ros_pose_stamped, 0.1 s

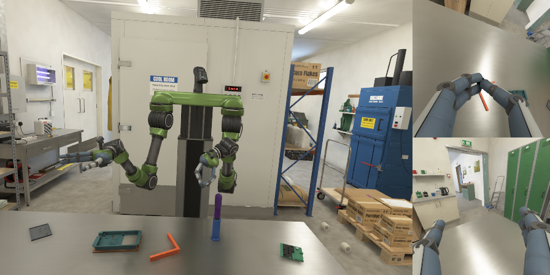R 647 -450 1166, 83 -56 -5, -55 -83 4, 126, tips 0 -75 145, 12 74 147, -12 74 147. L 554 42 1075, 67 -24 -70, -5 -96 28, 0, tips 0 7 144, 12 -7 146, -12 -6 146. Base. Camera 1473 0 1433, -98 5 -17, 4 100 6
right_pose: {position: {x: 0.6467, y: -0.4498, z: 1.1658}, orientation: {x: 0.698, y: -0.198, z: 0.655, w: 0.212}}
right_gripper: {position: 0.1261}
right_thumb: {thumb_x: 0.0000, thumb_y: -0.0748, thumb_z: 0.1454}
right_index: {index_x: 0.0115, index_y: 0.0741, index_z: 0.1468}
right_middle: {middle_x: -0.0115, middle_y: 0.0741, middle_z: 0.1469}
left_pose: {position: {x: 0.5543, y: 0.0424, z: 1.0755}, orientation: {x: 0.922, y: 0.030, z: 0.359, w: 0.142}}
left_gripper: {position: 0.0000}
left_thumb: {thumb_x: 0.0000, thumb_y: 0.0068, thumb_z: 0.1442}
left_index: {index_x: 0.0115, index_y: -0.0069, index_z: 0.1460}
left_middle: {middle_x: -0.0115, middle_y: -0.0058, middle_z: 0.1460}
base: {forward: 0.0000, left: 0.0000, turn_left: 0.000}

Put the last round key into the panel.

right_pose: {position: {x: 0.6466, y: -0.4498, z: 1.1659}, orientation: {x: 0.698, y: -0.197, z: 0.655, w: 0.212}}
right_thumb: {thumb_x: 0.0000, thumb_y: -0.0752, thumb_z: 0.1457}
right_index: {index_x: 0.0115, index_y: 0.0740, index_z: 0.1469}
left_pose: {position: {x: 0.5564, y: -0.0228, z: 1.0869}, orientation: {x: 0.918, y: -0.028, z: 0.354, w: 0.175}}
left_gripper: {position: 0.0003}
left_thumb: {thumb_x: 0.0000, thumb_y: 0.0046, thumb_z: 0.1433}
left_index: {index_x: 0.0115, index_y: -0.0041, index_z: 0.1449}
left_middle: {middle_x: -0.0115, middle_y: -0.0044, middle_z: 0.1455}
